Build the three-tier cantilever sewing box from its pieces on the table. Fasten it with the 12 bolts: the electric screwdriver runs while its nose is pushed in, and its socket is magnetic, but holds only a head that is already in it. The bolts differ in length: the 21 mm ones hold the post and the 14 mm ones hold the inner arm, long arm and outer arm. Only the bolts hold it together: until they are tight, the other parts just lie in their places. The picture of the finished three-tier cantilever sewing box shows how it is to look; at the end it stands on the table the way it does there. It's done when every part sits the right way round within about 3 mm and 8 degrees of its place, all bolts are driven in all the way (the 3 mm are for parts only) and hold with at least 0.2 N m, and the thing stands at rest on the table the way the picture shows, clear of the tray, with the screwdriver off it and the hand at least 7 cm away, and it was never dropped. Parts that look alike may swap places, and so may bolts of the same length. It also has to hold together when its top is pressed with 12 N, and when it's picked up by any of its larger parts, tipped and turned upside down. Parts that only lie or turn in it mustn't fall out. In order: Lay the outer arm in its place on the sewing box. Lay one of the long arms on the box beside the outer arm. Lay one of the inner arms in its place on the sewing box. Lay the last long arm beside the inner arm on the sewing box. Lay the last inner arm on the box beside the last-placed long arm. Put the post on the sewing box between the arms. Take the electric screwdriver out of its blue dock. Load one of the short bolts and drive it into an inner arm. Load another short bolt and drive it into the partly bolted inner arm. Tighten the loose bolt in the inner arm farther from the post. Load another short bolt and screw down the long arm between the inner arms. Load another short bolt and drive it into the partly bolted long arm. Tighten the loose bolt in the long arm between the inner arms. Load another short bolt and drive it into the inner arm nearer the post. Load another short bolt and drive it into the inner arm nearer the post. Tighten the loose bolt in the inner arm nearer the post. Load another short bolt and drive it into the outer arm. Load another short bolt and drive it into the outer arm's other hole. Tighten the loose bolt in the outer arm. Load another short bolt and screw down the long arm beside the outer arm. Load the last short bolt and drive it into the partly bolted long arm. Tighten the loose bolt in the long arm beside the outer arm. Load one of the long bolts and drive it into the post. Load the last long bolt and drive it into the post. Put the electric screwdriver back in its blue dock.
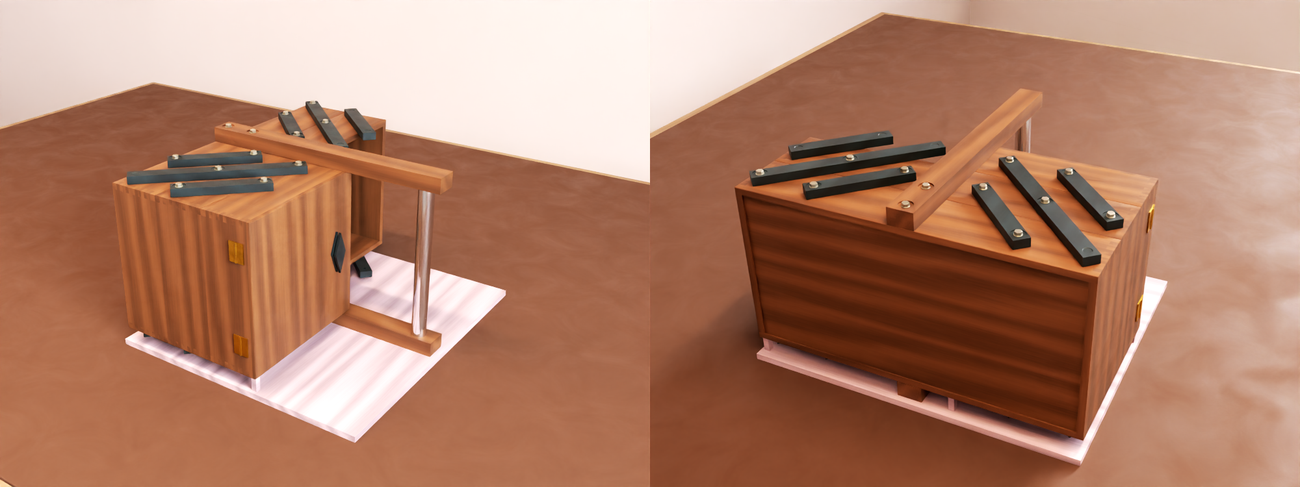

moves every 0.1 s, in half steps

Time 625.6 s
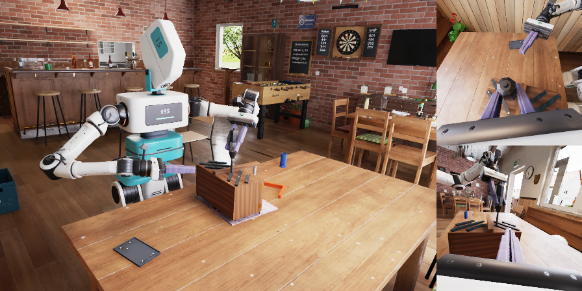C517 R478614530596515526526500403002e339614525 L510600556465582455418497557034e543579655

hold
hold
hold
hold
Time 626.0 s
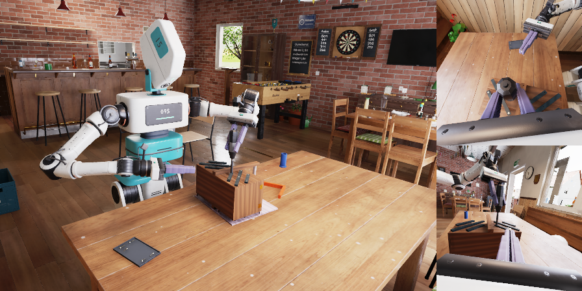C517 R478614530596515526526500403002e339614525 L510600556465582455418497558034e543579655

hold
hold
hold
hold
